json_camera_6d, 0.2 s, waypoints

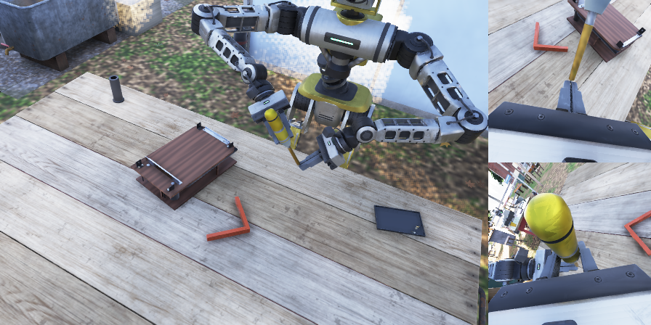R 111 -73 1030, 39 90 -17, -88 42 20, 33. L 184 8 1120, -77 49 41, -7 -70 71, 1. Base. Camera 921, 6 -71 -70
{"right": {"position": [0.111, -0.073, 1.030], "rotation": [-0.256, -0.068, -0.964, -0.883, 0.422, 0.205], "gripper": 0.033}, "left": {"position": [0.184, 0.008, 1.120], "rotation": [-0.638, -0.516, -0.572, -0.069, -0.701, 0.709], "gripper": 0.001}, "base": [0.000, 0.000, 0.000]}

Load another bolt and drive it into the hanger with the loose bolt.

{"right": {"position": [0.113, -0.071, 1.032], "rotation": [-0.257, -0.063, -0.964, -0.882, 0.423, 0.208], "gripper": 0.024}, "left": {"position": [0.180, 0.002, 1.116], "rotation": [-0.624, -0.527, -0.576, -0.066, -0.700, 0.711], "gripper": 0.000}, "base": [0.000, 0.000, 0.000]}
